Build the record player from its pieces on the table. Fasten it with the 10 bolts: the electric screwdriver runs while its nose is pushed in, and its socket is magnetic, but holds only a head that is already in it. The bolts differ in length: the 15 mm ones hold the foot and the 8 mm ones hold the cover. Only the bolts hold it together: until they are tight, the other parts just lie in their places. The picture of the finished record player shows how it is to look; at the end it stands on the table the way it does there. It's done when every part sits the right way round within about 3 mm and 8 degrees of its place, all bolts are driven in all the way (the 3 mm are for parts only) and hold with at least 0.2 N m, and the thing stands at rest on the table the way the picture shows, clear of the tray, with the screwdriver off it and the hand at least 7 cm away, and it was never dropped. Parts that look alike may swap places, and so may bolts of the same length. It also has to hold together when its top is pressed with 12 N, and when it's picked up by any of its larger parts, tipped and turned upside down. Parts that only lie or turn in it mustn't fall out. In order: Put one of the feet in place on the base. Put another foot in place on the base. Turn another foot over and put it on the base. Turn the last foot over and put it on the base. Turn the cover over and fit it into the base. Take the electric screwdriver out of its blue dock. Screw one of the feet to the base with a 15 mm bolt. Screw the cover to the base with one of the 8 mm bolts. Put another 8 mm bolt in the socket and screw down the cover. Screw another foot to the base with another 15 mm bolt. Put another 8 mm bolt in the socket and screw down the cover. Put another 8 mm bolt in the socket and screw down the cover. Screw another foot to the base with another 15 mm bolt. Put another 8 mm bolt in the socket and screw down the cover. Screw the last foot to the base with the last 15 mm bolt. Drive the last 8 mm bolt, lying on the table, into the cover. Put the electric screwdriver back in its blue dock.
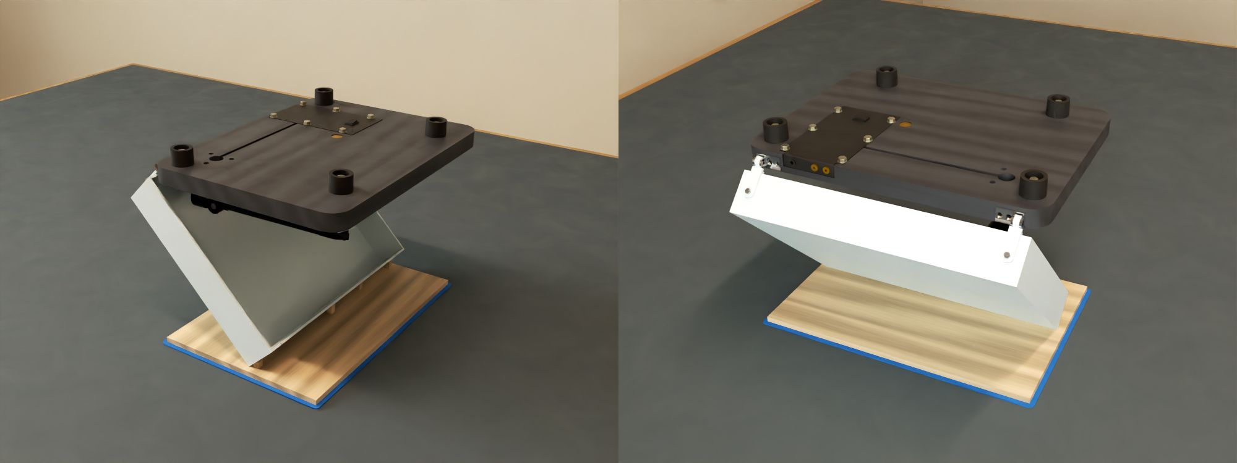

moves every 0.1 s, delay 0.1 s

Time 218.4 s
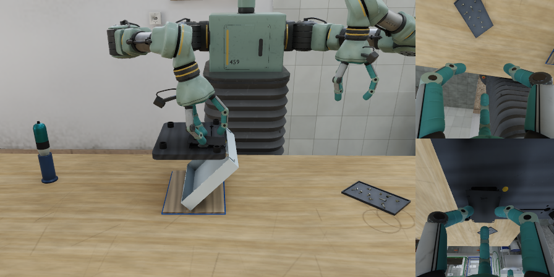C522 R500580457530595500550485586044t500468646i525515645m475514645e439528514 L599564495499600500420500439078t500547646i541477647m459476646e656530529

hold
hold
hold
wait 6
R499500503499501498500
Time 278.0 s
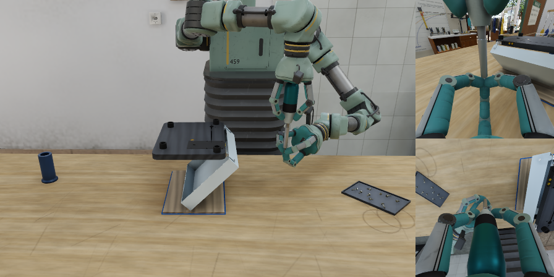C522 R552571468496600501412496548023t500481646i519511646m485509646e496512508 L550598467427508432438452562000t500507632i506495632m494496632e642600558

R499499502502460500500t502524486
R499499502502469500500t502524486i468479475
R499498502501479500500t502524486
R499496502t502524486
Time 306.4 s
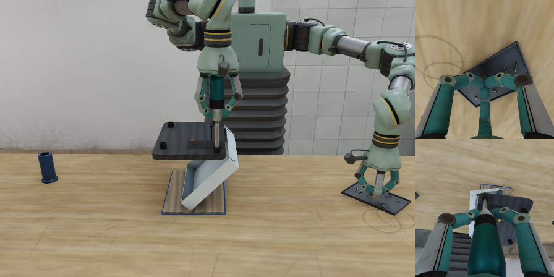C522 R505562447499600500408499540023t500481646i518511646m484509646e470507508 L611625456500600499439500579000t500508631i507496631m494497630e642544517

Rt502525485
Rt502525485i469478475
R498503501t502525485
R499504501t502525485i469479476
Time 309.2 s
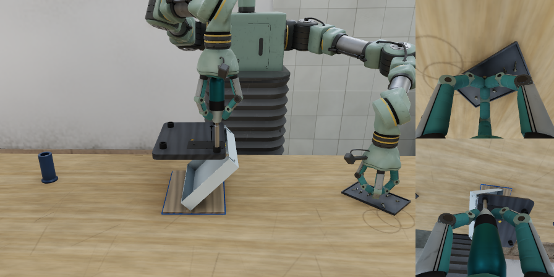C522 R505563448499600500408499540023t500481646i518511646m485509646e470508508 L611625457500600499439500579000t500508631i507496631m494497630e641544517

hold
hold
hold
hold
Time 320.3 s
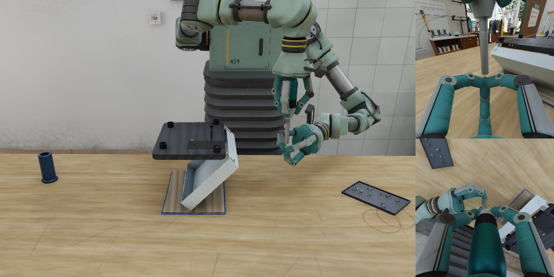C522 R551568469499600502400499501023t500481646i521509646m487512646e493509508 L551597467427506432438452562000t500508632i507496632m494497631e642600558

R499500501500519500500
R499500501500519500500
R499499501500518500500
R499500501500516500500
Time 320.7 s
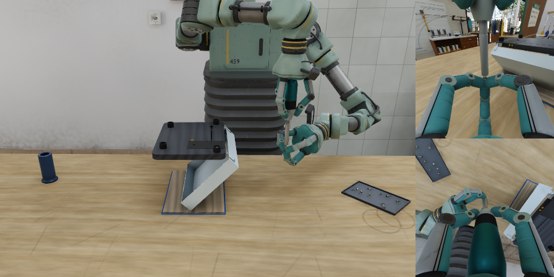C522 R552569469500600502403499523023t500481646i521509646m487512646e493510508 L551597467427506432438453562000t500508632i507496632m494497631e642600558

R499500501500515499500
R499501501500515499500e500509498
R498501501499516499500
R498500502499503500500
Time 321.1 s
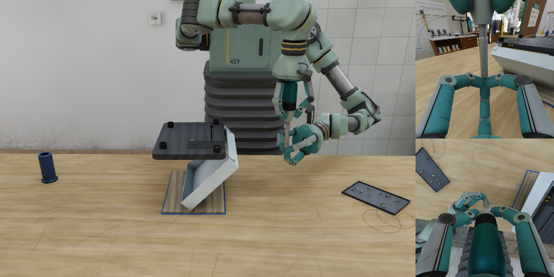C522 R552570469501600502409500541023t500481646i521509646m487512646e493512507 L551597467427506432438452562000t500508632i507496632m494497631e642600558

R498499501500480501500
R499498502500457501500
R499498502500445501500
R499498502500442501500
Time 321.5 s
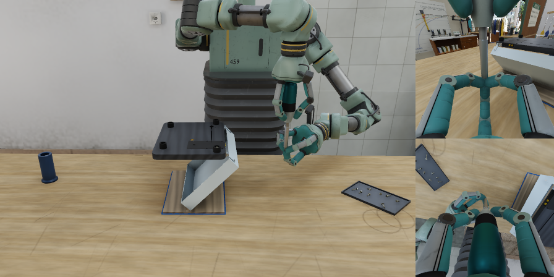C522 R551570469500600502401499517023t500481646i521509646m487512646e494511508 L551597467427506432438453562000t500508632i507496632m494497631e642600558

R498498501501442500500
R498498500501447499500
R498498500501456498500
R498498500501465498500
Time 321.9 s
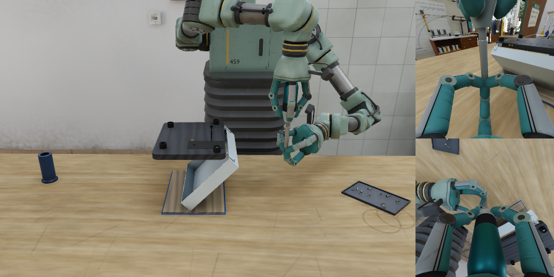C522 R551570468498600502412500452023t500481646i521509646m487512646e495509508 L551597467427506432438453562000t500508632i507496632m494497631e642600558

R497498500501470498500
R497498500501472498500
R497498500500472498500
R497498500500473498500
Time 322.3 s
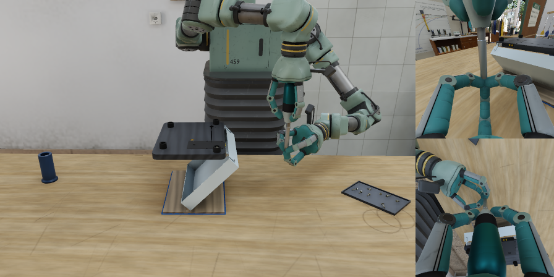C522 R551570468500600503436502424023t500481646i521509646m487512646e494509508 L551597467427506432438453562000t500508632i507496632m494497631e642600558

R496499500500474498500
R496499500501477497500
R496499499502481496500
R496499499502492496500
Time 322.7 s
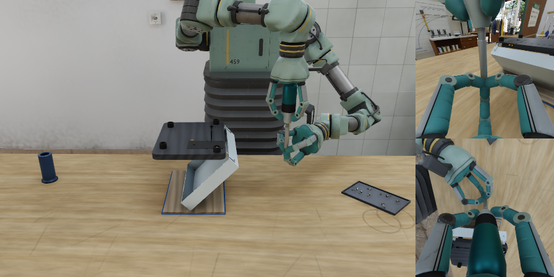C522 R550570467501600504461504408023t500481646i521509646m487512646e493509508 L551597467427506432438452562000t500508632i507496632m494497631e642600558

R496499499503507498500
R496499500503519499500
R497498500504525500500
R497498501504531500500
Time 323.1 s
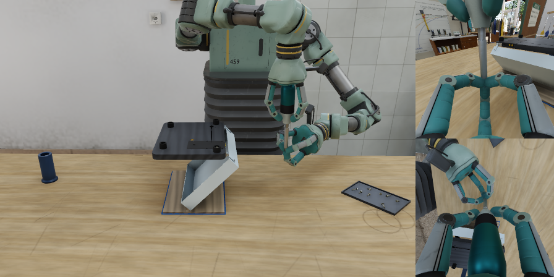C522 R549571466505600507455508411023t500481646i521509646m487512646e492510508 L551597467427506432438452562000t500508632i507496632m494497631e642600558

R498498501504539501500
R499498502504546503500
R499498502505550503500e502509498
R500498502505552504500
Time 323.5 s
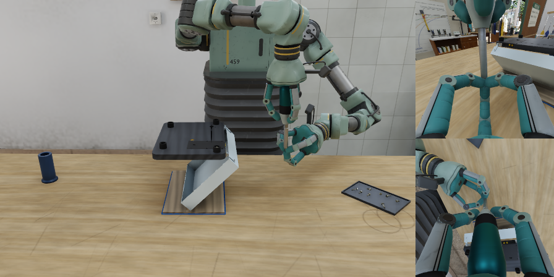C522 R549571466507599510419511442023t500481646i521509646m487512646e492511507 L551597467427506432438453562000t500508632i507496632m494497631e642600558

R499498501505552503500
R498498501505552504500
R498498502505552503500
R498499502505552504500
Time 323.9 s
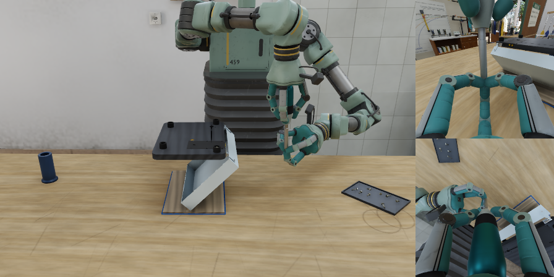C522 R549571466509599511400509500023t500481646i521509646m487512646e491513507 L551597467427506432438453562000t500508632i507496632m494497631e642600558

R498499502505552504500
R499500502505552504500
R499500503505552503500
R499500503504549503500
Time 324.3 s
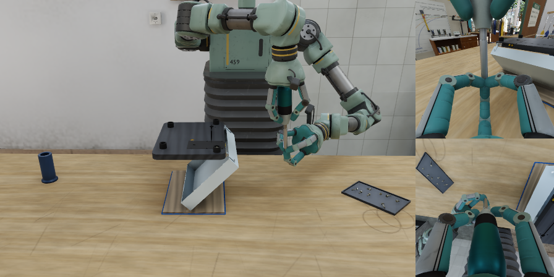C522 R549571466511599511419503559024t500481646i521508646m487512646e489515506 L551597467427506432438453562000t500508632i507496632m494497631e642600558

R499499503504544503500
R499498502503533502500
R499497502
R499494502501507500500
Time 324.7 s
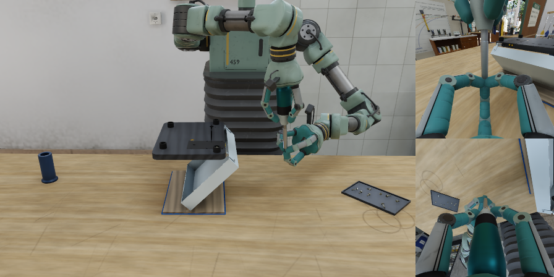C522 R549571466513599509456497590023t500481646i521508646m488512646e487515506 L551597467427506432438453562000t500508632i507496632m494497631e642600558

R499490502
R499487502 Li496502498
R499485502 Lt500497499
R499487502 Lm503502498
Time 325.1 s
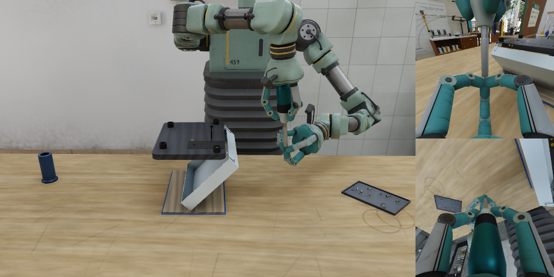C522 R550569467513599509459497591023t500481646i521508646m488512646e487514506 L551597467427506432438453562000t500508632i507496632m494497631e642600558

Lt500496498i495503497m504502497
R499498502 Li494504496m506503497
Lt500495497i494504495m506503496
Li494504495m507503496
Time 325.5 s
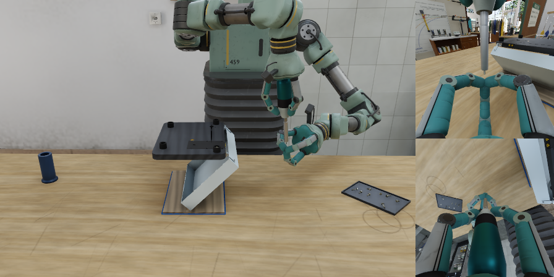C522 R550567467513599510459497591023t500481646i521508646m488512646e488513507 L551597467427506432438453562000t500508632i506496632m494497632e642600558

Rm529481476 Li493504495
hold
Lm507504496
hold
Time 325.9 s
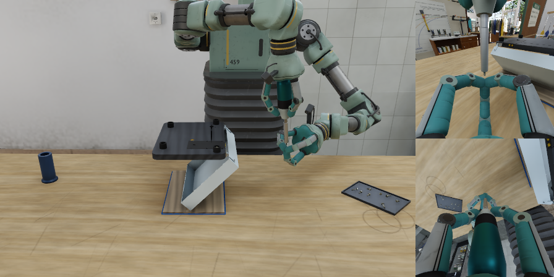C522 R550567467513599510459497591023t500481646i521508646m487512646e487513507 L551597467427506432438453562000t500507632i506497632m494497632e642600558

hold
Lt500495497
hold
hold
Li493504495
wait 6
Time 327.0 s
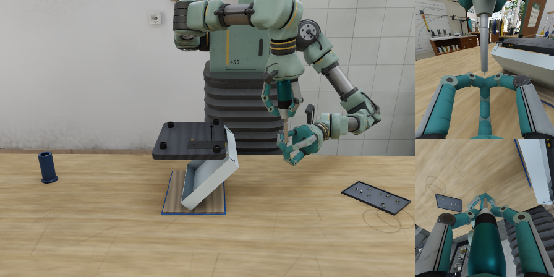C522 R550567467513599510459497591023t500481646i521508646m487512646e487513507 L551597467427506432438453562000t500507632i506497632m494497632e642600558

hold
hold
hold
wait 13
R497495501500501500500 L502499503
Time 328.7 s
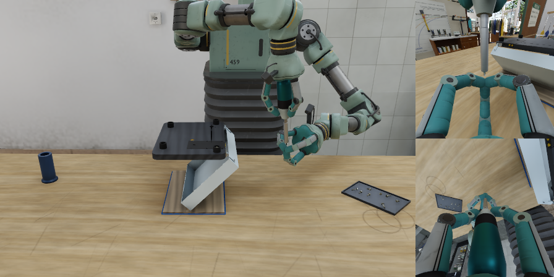C522 R550567467513599510459497591023t500481646i521508646m487512646e487513507 L551597467427506432438453562000t500507632i506497632m494497632e642600558

R492488501500502500500 L508501507
R483483501500506501500 L516504510501500498500t500496497i495503496m505503496e514493509
R469481501499512502500 L524505508503500492500t500495497i493503495m507503495
R458485500499517503500 L530505503504501485500t500496497i495503496m505503496
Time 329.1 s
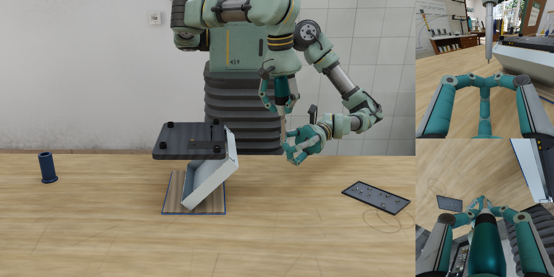C522 R545563466513599509465496594023t500481646i521508646m487512646e483510507 L556599469427509432437453562000t500507632i506497632m494497632e646598561

R455488500499518503500 L533505497506502481500t500495497i493503495m507504496
R458491500500517503500 L534505494507503479500t500496498i495503497m505503497
R462492500500515503500 L535505492508503479500t500495497i493503495m507504496
R464492500500515503500 L536504492508503478500m506503496
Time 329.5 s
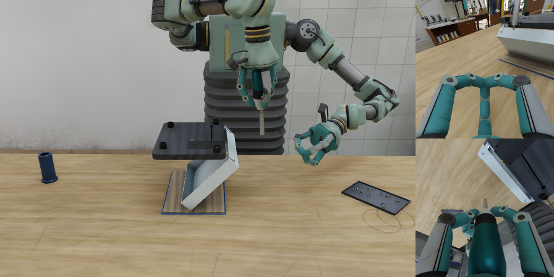C522 R529560465510599505487496599023t500481646i521508646m487512646e470508508 L569602467431534436428466560000t500507633i506497632m494497632e658583556

R464492500500515503500 L536504492508503478500t500498498i497502497m504502497
R463492501500515502500 L536503493508504478500t500502499i501499499m499499499
R462492501500515502500 L536504493508505479500t500503500i503498500m497498500
R463492501500515502500i467483477 L535504492509506479500t500503500i503498500m497498501
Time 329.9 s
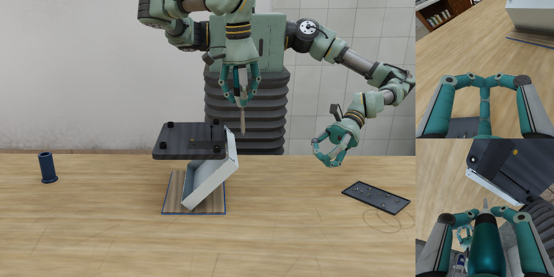C522 R518558465509600504503496600023t500481646i521508646m487512646e461506511 L580604465438553442424478561001t500509632i507496632m493496632e664567551

R464492500500514503500 L534504492509506480500
R465493500500514503500 L534504492509506480500
R465493500500514503500t501525485 L535505492509506480500t500501500m499499500
R467494500499515503500t501525485 L535505492510507480500t500501500i501499500m499499500
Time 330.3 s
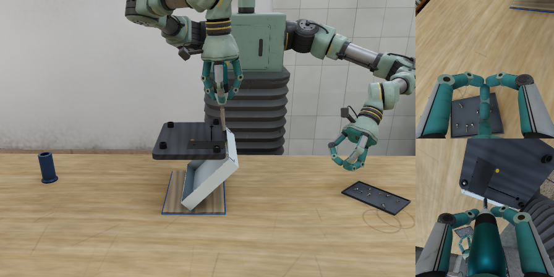C522 R506556464506600502521496598023t500481646i521509646m487512646e453504514 L593607462450572453425489565006t500511633i509495632m491495633e665558546

R470495500499514503500t501525485 L534505492510508480500
R473497501500513503500t501525485 L533505492511508481500t500501500i501499500m499499500
R476498501500512502500t501525485 L533506492511508481500
R479499501500511502500t501525485 L534505492511508481500t500501500i501499500m499499500
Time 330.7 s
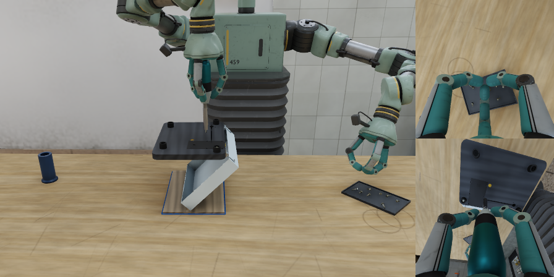C522 R496556464503600501538498592023t500481646i521509646m487512646e447503516 L607611459466589469430498572008t500512633i510494632m490494633e662552539

R483501501t501525485 L533505492511508482500
R487503502500504501500t501525485 L532505492511508482500t500501500i501499500m499500500
R490505502t501525485i468482477 L529507492512508483500m499500500
R492507501500501500500t501525485 L526508492512509483500t500501500i501500500
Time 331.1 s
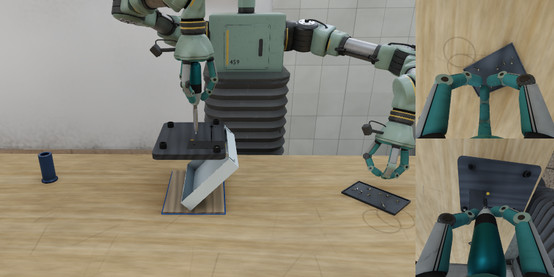C522 R492557464502600501543498590023t500481646i521509646m487512646e444504517 L617613456481597483437501578010t500513633i511493632m489493633e657548531

R494508501500501500500t501525485 L523510493512508484500
R497507501t501525485 L520512494510507487500
R498504502500501500500t501525485 L517516496507505490500
Rt501525485 L515519498504503494500
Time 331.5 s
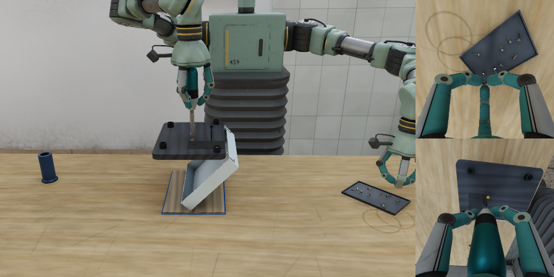C522 R490560463502600501544498590023t500481646i521508646m487512646e443506517 L625618454496600496445501583011t500514633i512493632m488493633e649545523

Rt501525485 L509521500503502496500
Rt501525485 L504519500
Rt501525485 L500511500501501498500
Rt501525485
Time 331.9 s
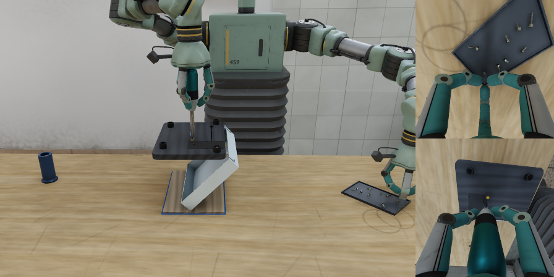C522 R490561464502600501544498590023t500481646i521508646m487512646e443506517 L628625454499600499446500584011t500514633i512493632m488493633e646548521

Rt501525485
Rt501525485
Rt501525485
Rt501525485
Rt501525485
